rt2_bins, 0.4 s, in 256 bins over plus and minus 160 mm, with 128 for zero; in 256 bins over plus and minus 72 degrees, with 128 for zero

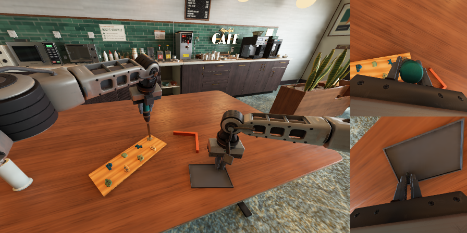R 409 -246 19, 1 0 -100, 26 96 0, 10. L 630 26 183, 40 13 -91, 34 -94 1, 32. Base. Head -10 31. Camera 129 -16 433, 85 -15 -51, -18 -98 0

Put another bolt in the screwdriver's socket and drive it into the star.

0 128 128 125 128 128 128 232 128 128 128 128 128 128 203 128 128 128 128 128
